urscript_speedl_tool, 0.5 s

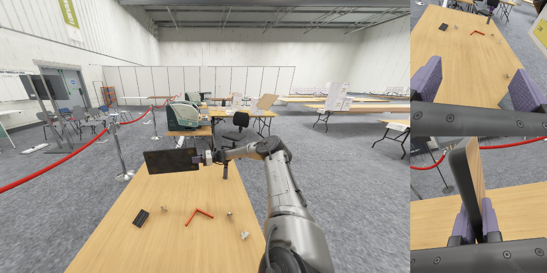R -65 425 704, -100 9 -4, -4 0 100, 13. L -271 402 -369, 17 9 98, 98 -7 -17, 94. Base. Head -80 22. Camera 1570, 0 37 93, 100 0 0

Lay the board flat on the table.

speedl(in_tool([0.000, 0.000, 0.000, 0.00, 0.00, 0.00]), a=5) # right
rq_move(254) # right
speedl(in_tool([0.000, 0.000, 0.000, 0.00, 0.00, 0.00]), a=5) # left
rq_move(0) # left
set_base([-0.109, -0.021, 0.000])
set_head([0.00, 0.00])
